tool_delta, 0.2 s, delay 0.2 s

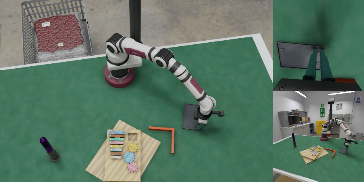R 306 1480 649, 0 100 0, -13 0 -99, 9. Camera 1504, -1 87 50, 100 1 0

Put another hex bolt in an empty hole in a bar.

R500500505500500500501
